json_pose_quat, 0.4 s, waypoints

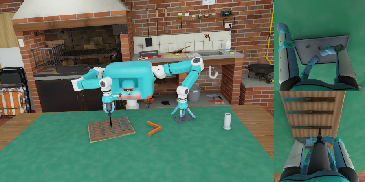R 489 -80 926, -2 -1 -100, 93 -37 -2, 22, tips 0 -17 123, 17 0 123, 0 19 122, -19 0 123. L 300 451 781, 0 0 -100, -93 36 0, 12, tips 0 13 111, 92 0 112, 0 -13 111, -92 0 112. Base. Camera 1813 335 1543, -93 -14 -33, -13 99 -7
{"right": {"position": [0.489, -0.080, 0.926], "rotation": [0.002, -0.827, -0.562, 0.013], "gripper": 0.022, "thumb": [0.000, -0.017, 0.123], "index": [0.017, 0.000, 0.123], "middle": [0.000, 0.019, 0.122], "ring": [-0.019, 0.000, 0.123]}, "left": {"position": [0.300, 0.451, 0.781], "rotation": [0.000, 0.567, -0.824, -0.003], "gripper": 0.012, "thumb": [0.000, 0.013, 0.111], "index": [0.092, 0.000, 0.112], "middle": [0.000, -0.013, 0.111], "ring": [-0.092, 0.000, 0.112]}, "base": [0.000, 0.000, 0.000]}

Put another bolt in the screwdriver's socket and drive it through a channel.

{"right": {"position": [0.488, -0.079, 0.920], "rotation": [0.001, -0.827, -0.562, 0.013], "gripper": 0.008, "thumb": [0.002, 0.005, 0.110], "index": [-0.014, -0.004, 0.101], "middle": [0.007, -0.009, 0.105], "ring": [0.007, -0.003, 0.108]}, "left": {"index": [0.095, 0.000, 0.109], "ring": [-0.096, 0.000, 0.108]}}
